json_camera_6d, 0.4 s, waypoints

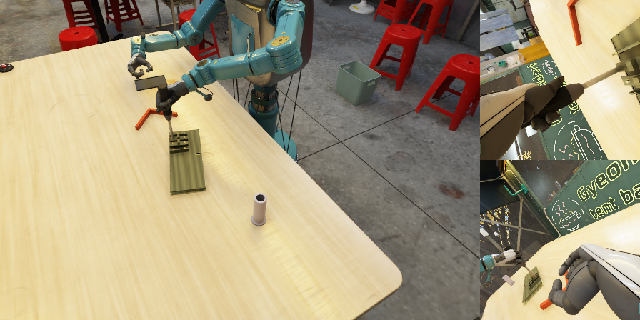R -401 -371 1363, 75 59 -31, -65 56 -51, 4, tips 18 33 106, 18 60 108, 6 44 74. L -273 -150 1065, -34 89 -30, 92 26 -29, 0, tips 67 -96 78, 21 -31 71, 5 -29 59. Base. Camera 833, 1 -71 -71
{"right": {"position": [-0.401, -0.371, 1.363], "rotation": [0.130, -0.584, -0.801, -0.649, 0.561, -0.514], "gripper": 0.004, "thumb": [0.018, 0.033, 0.106], "index": [0.018, 0.060, 0.108], "middle": [0.006, 0.044, 0.074]}, "left": {"position": [-0.273, -0.150, 1.065], "rotation": [0.184, 0.381, 0.906, 0.921, 0.256, -0.294], "gripper": 0.000, "thumb": [0.067, -0.096, 0.078], "index": [0.021, -0.031, 0.071], "middle": [0.005, -0.029, 0.059]}, "base": [0.000, 0.000, 0.000]}

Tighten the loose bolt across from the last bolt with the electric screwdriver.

{"right": {"position": [-0.401, -0.371, 1.363], "rotation": [0.130, -0.584, -0.802, -0.649, 0.561, -0.514], "gripper": 0.004, "thumb": [0.018, 0.033, 0.106], "index": [0.018, 0.060, 0.108], "middle": [0.006, 0.044, 0.073]}, "left": {"position": [-0.273, -0.146, 1.067], "rotation": [0.184, 0.386, 0.904, 0.921, 0.253, -0.295], "gripper": 0.000, "thumb": [0.065, -0.096, 0.080], "index": [0.021, -0.031, 0.065], "middle": [0.005, -0.035, 0.057]}, "base": [0.000, 0.000, 0.000]}
